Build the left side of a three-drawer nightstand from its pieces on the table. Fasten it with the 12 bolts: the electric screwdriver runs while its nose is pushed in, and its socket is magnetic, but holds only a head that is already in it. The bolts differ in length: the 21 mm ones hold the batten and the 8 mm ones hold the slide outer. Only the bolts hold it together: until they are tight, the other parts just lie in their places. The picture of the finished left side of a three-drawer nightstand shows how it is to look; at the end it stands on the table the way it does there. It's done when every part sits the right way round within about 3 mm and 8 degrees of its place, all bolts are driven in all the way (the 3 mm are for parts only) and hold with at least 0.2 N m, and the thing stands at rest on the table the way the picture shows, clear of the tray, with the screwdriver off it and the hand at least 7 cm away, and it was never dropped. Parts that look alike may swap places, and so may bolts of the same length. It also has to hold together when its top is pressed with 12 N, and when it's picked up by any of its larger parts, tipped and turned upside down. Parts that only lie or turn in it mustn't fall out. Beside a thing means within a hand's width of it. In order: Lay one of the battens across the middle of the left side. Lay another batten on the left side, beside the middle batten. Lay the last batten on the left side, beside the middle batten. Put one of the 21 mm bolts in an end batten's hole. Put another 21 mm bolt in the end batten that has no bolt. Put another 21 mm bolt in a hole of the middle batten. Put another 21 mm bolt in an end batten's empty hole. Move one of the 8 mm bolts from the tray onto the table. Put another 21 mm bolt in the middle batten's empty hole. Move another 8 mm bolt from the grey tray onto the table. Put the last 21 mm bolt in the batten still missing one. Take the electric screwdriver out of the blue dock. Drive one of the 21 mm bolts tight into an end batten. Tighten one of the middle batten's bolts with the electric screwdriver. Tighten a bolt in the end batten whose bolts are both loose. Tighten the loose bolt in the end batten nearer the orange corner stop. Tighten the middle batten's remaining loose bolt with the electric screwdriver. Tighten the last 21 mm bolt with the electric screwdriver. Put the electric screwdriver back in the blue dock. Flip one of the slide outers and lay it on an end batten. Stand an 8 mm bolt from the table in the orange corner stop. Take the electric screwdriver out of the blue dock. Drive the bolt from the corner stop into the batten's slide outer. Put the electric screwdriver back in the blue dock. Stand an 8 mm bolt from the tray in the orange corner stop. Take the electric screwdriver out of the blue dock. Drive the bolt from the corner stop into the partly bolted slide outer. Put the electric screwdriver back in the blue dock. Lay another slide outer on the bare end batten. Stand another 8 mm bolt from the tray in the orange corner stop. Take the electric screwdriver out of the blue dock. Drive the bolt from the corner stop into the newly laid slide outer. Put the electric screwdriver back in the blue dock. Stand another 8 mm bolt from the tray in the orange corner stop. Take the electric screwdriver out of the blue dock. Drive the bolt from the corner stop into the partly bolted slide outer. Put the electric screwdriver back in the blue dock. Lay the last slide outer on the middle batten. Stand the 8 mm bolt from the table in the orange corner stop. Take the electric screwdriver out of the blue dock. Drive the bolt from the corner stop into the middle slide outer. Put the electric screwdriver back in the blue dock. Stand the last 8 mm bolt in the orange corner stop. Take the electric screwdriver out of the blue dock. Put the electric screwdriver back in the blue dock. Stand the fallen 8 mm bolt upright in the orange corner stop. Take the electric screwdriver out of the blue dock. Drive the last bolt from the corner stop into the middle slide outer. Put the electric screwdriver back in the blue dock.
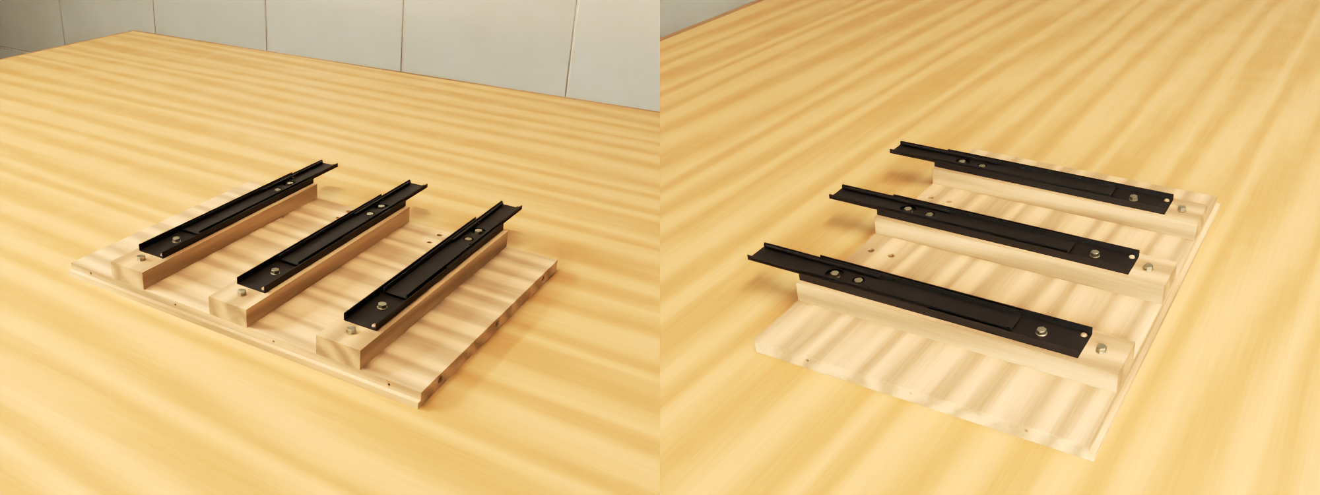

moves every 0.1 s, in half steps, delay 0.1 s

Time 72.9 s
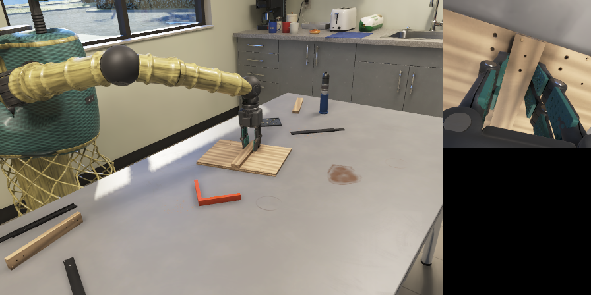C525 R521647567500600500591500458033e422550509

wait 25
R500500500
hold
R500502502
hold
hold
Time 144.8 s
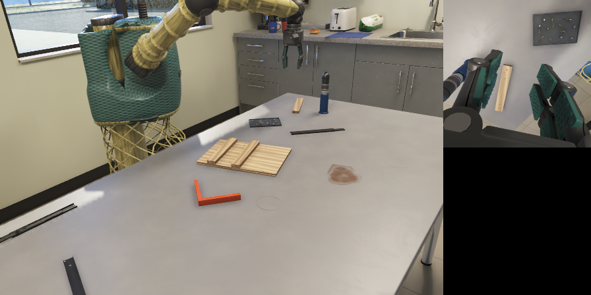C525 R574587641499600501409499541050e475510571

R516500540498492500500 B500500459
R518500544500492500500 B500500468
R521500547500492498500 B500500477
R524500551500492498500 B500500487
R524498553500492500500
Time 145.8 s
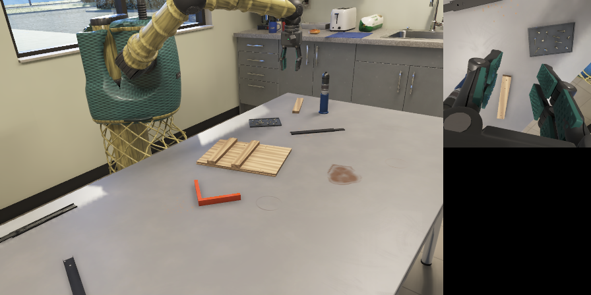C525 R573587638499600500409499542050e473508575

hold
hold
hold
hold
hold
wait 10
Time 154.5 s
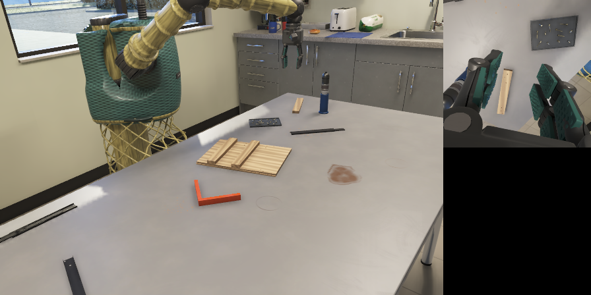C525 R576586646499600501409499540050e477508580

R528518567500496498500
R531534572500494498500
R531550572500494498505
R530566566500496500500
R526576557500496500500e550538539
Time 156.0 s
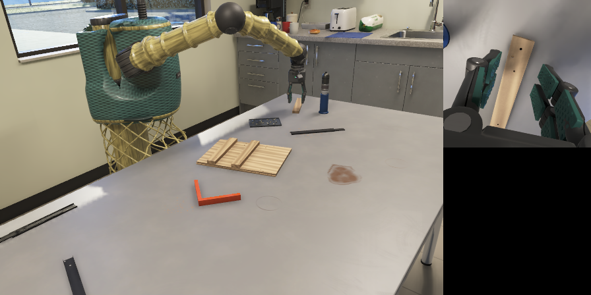C525 R588639677500600500406500533052e506531603

hold
R498502500
hold
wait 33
R500500502
R502502502
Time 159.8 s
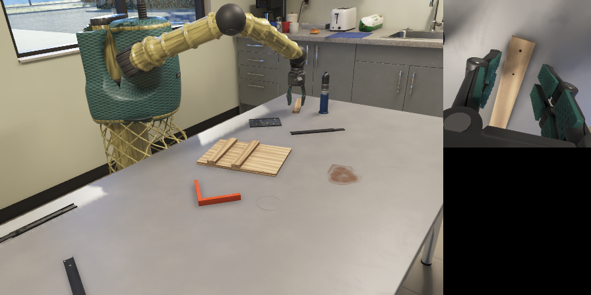C525 R588641677501600501406500533052e507532604

R502506502
R503508504498498500500
R503508504
R501508504
R501508504
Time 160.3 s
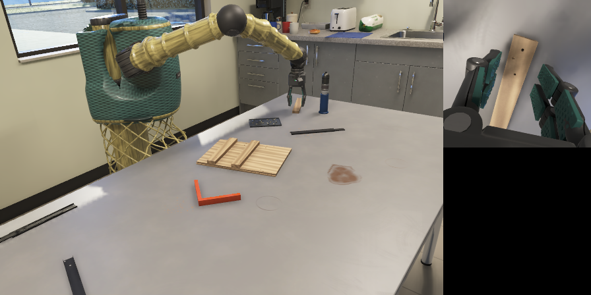C525 R589643678500600500405500532052e508533605

R501508504
R501510504
R498510502
R498510500
R500508498
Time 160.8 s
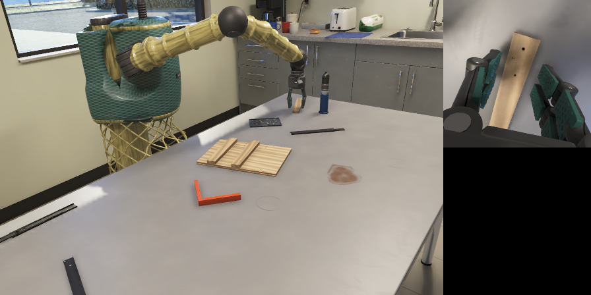C525 R589646679500600500405500532052e509535606

R500508500
R500510500
R500510502500498500500
R500510500
R500510500
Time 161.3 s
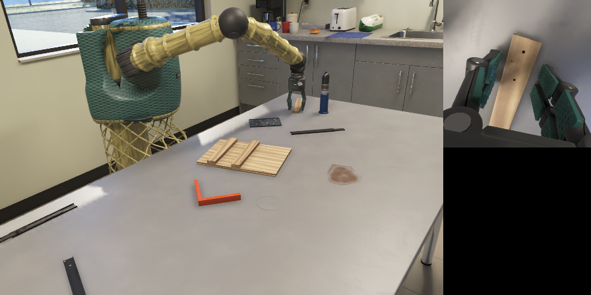C525 R589648678500600500405500531052e509536606

R500508500
R500508500
R500506498
R500500500
hold
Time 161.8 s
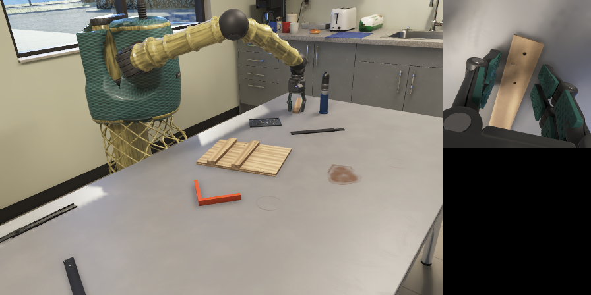C525 R589650678500600500405500531052e510537606

hold
hold
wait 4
R500498500500500500496
R500496500
R502496502500500500460
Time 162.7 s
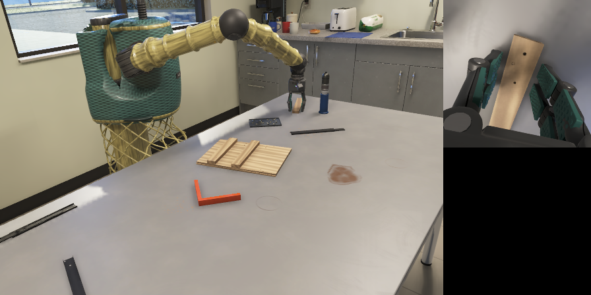C525 R589649678500600500405500531048e510537606

R500498502500500500460
R500500500500500500467
R500500500
hold
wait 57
R500494500
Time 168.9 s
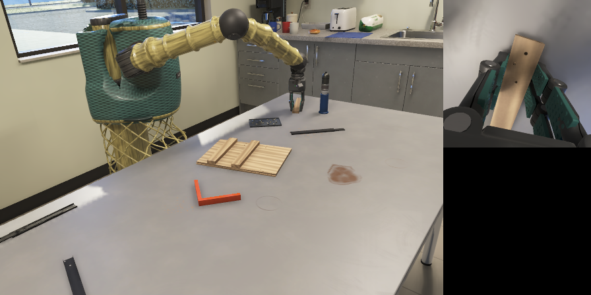C525 R589649678500600500405500531033e510537606

R499488496
R497480490
R491472481
R485468466500502500500
R481466452
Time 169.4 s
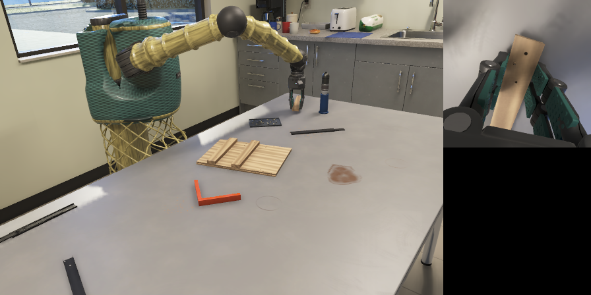C525 R587643674501600500405501532033e506533602

R475468439500502500500
R471472427
R468478418500502502500
R465484412500504502500
R461488409
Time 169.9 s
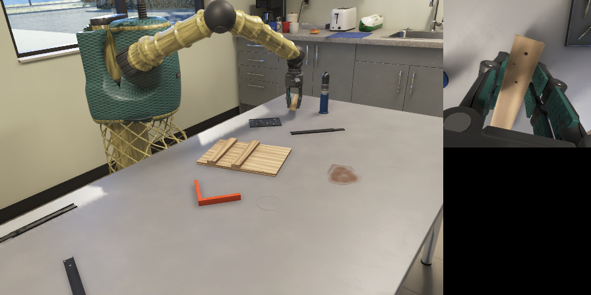C525 R579637653501600500406501534033e494527585

R458490407500502500500
R460492405e439500430
R464494404
R464494404498502502500
R462494406
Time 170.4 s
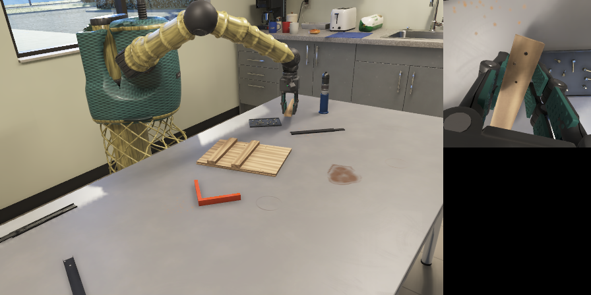C525 R569635626501600500406501535033e477526567

R461496409500502500500
R462496406500504500500
R462496406
R464498404e432516449
R462500404500502500500
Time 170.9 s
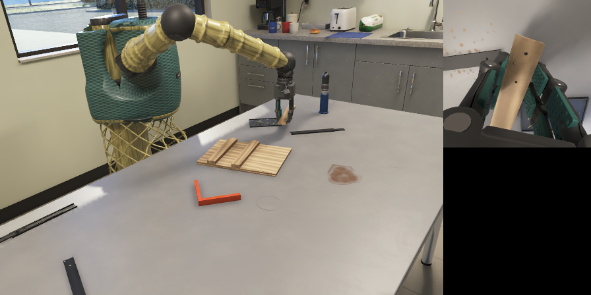C525 R558634600501600500407501537033e459528552

R458502405
R456500405498502500500
R456500407
R457502409498502502500
R459502411
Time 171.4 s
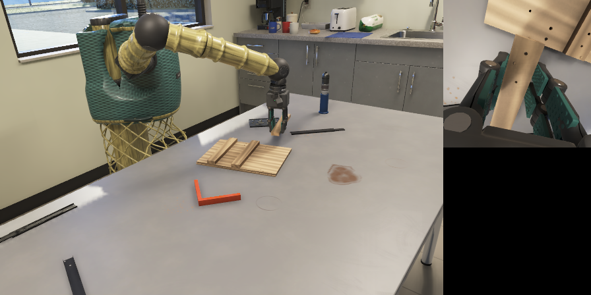C525 R547635574501600500408500539033e439533540

R461504409500502500500e435530469
R462504404500504500500
R460506403
R458508405498502500500
R461508413498502500500
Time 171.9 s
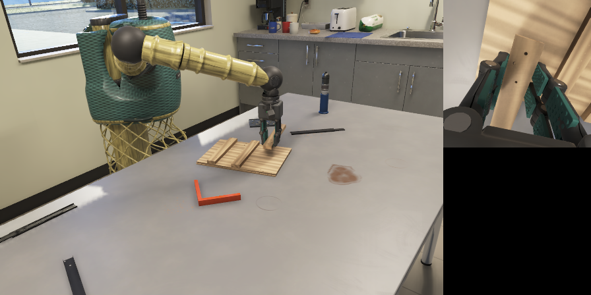C525 R535637547500600500409500541033e422541533

R466510420498502500500
R474512435
R481512452498502500500
R487508467
R491508479
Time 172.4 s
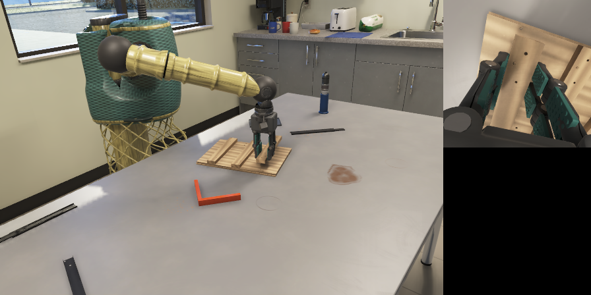C525 R529640531500600500409500542033e414545530

R495504491
hold
R500498502
hold
hold
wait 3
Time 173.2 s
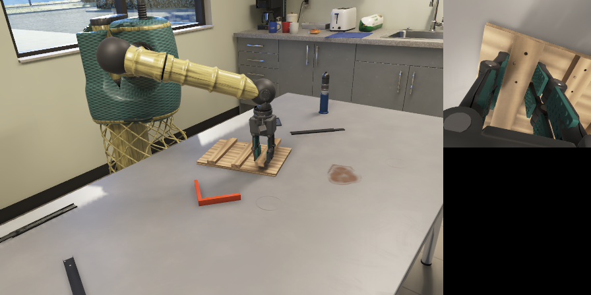C525 R528641529500600499409501542033e413546530

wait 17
R500500502
R500502502
R500506502502500500500
R498508502
R498508502
R499508504
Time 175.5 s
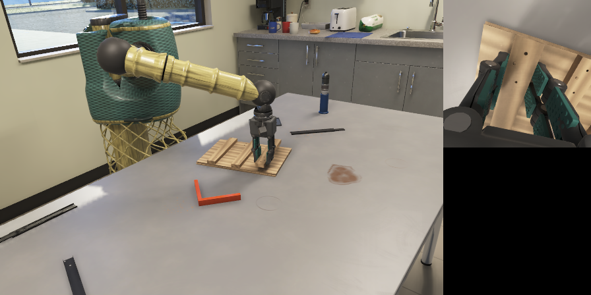C525 R528643529500600500409500542033e414547530

R499508504
R498510502
R500508502
R503506504
R501504504
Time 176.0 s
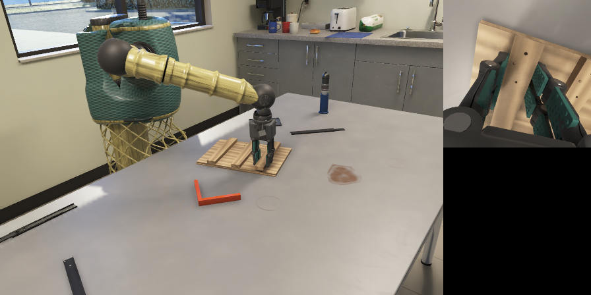C525 R528645530500600500409500542033e414548530

R500504502
R500504500
R500504500
R500504502
R500506502
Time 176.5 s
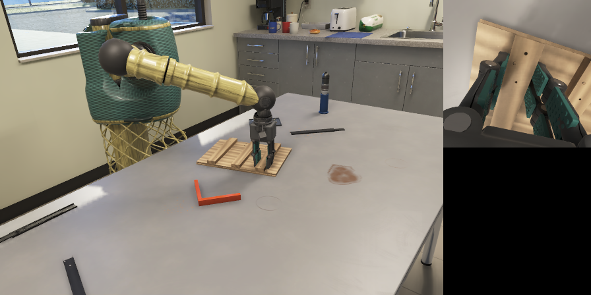C525 R528647530500600500409500542033e415548530

R500500500
R500500502
hold
hold
hold
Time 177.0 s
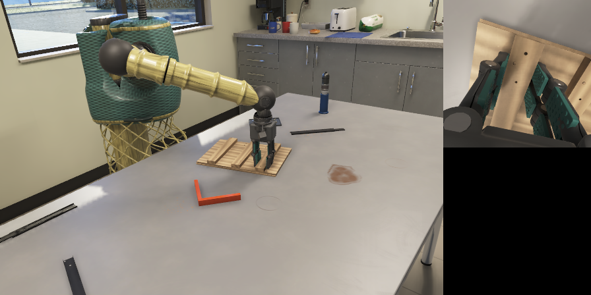C525 R528647530500600500409500542033e415548530

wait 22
R500500502500500500517
hold
hold
hold
hold
